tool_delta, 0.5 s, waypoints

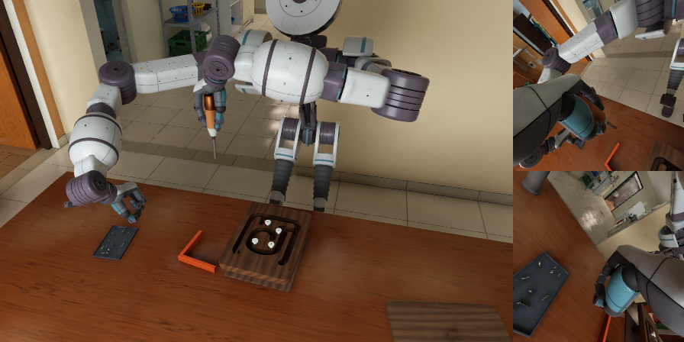R -391 870 1031, 38 93 1, 16 -8 98, 0, tips 25 50 133, 28 66 135, 9 55 82. L -138 566 1095, 3 100 -4, 62 -5 -78, 25, tips 21 -37 153, 33 -82 154, 9 -83 154. Base. Camera 971, -1 56 83, 100 2 0

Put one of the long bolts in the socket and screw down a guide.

R389537483488443496501t500502499i500498499m500500500 L501500499500500500486t504474491i498513497m499512496 B500500500
